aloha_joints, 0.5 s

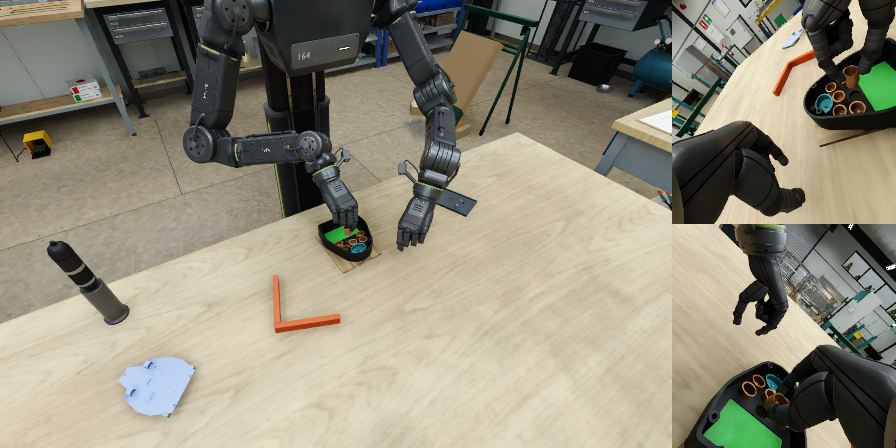R joints 6 30 -38 119 -5 -69 46, 461 -127 62, 17 2 -98, 98 5 17, 5, tips 13 27 105, 13 51 106, 6 37 56, -9 35 50, -18 34 45. L joints 43 11 -53 69 52 -56 -22, 558 -30 44, 0 0 -100, -49 87 0, 18, tips 13 -18 104, 12 -61 105, 5 -37 62, -8 -34 56, -18 -33 50. Torso joints 750. Base. Camera 944 -423 617, -63 34 -70, 49 87 -1
[0.748, 0.187, -0.931, 1.211, 0.906, -0.982, -0.386, 0.23, 0.013, -0.018, 0.104, 0.012, -0.061, 0.105, 0.005, -0.037, 0.062, -0.008, -0.034, 0.056, -0.018, -0.033, 0.050, 0.113, 0.520, -0.663, 2.071, -0.079, -1.197, 0.811, 0.06, 0.013, 0.027, 0.105, 0.013, 0.051, 0.106, 0.006, 0.037, 0.056, -0.009, 0.035, 0.050, -0.018, 0.034, 0.045, 0.750, 0.000, 0.000, 0.000]

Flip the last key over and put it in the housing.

[0.747, 0.187, -0.931, 1.211, 0.906, -0.982, -0.386, 0.22, 0.013, -0.018, 0.105, 0.012, -0.061, 0.105, 0.005, -0.036, 0.062, -0.008, -0.034, 0.056, -0.018, -0.033, 0.050, 0.079, 0.569, -0.611, 2.002, 0.078, -0.986, 0.825, 0.00, 0.013, 0.033, 0.103, 0.014, 0.045, 0.104, 0.006, 0.037, 0.055, -0.009, 0.035, 0.050, -0.018, 0.034, 0.045, 0.750, 0.000, 0.000, 0.000]
